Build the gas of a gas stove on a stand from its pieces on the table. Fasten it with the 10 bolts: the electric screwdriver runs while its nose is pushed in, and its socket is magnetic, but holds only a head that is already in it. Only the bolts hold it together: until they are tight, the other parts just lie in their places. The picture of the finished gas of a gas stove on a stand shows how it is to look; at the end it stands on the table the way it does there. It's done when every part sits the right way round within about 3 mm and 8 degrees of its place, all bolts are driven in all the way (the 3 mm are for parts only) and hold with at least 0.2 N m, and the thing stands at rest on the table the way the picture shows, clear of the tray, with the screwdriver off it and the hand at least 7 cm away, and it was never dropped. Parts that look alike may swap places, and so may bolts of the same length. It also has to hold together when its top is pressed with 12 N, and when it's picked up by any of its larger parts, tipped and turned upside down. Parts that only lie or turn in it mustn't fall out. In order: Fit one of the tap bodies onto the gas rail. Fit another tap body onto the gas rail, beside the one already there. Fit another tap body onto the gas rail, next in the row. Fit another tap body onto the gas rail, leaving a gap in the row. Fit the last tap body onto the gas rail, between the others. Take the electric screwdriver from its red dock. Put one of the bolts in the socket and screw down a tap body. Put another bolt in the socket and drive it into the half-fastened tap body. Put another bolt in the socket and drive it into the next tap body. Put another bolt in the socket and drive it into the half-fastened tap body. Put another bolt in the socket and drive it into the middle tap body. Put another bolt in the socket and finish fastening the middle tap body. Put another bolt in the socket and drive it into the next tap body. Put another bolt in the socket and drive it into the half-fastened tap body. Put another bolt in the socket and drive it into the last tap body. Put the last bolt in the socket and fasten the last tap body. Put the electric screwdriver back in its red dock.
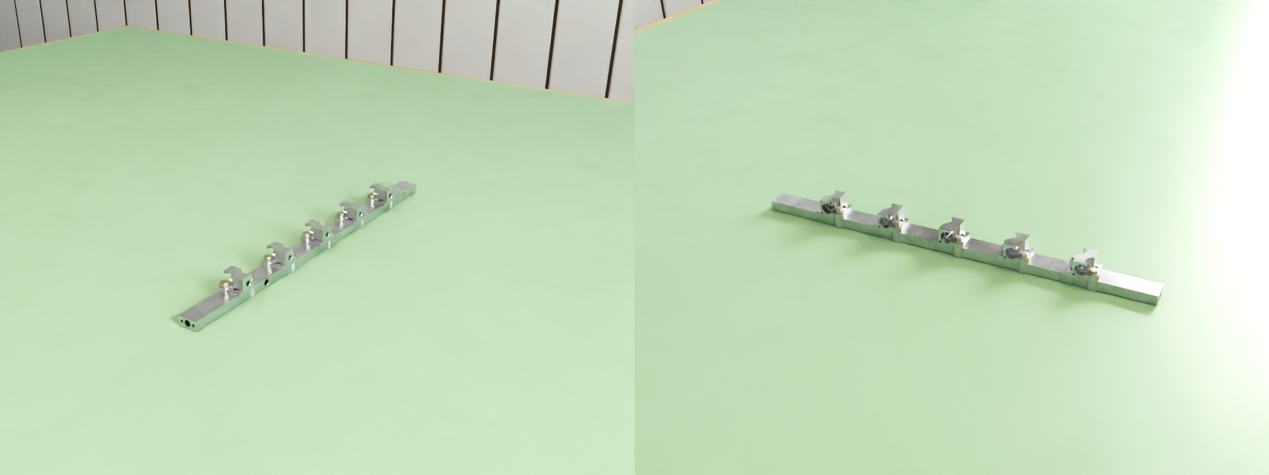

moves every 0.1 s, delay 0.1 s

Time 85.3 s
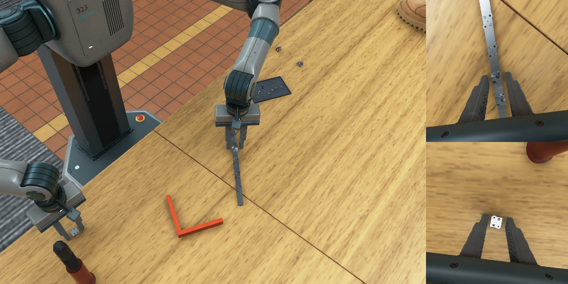C553 R404753361500600501430501429033e323662369 L517750436500600500400500493031e539672518

L500475501
L500478501
L500485501
hold
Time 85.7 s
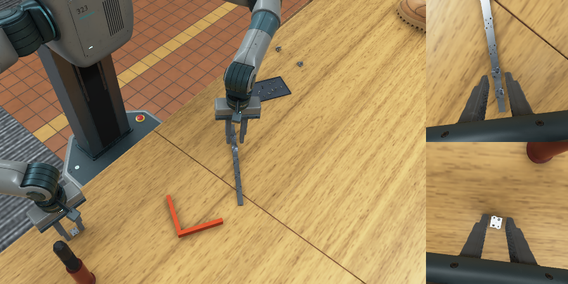C553 R404753361500600501430501428033e323662369 L517743436500600500400500493031e539667518

hold
hold
R500499501499500500467
hold
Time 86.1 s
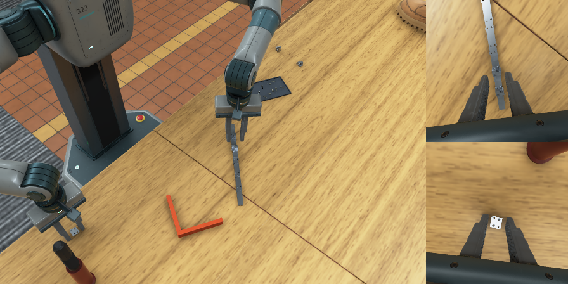C553 R404753361500600501430501428033e323662369 L517741436500600500400500493031e539665518

hold
hold
hold
hold
hold
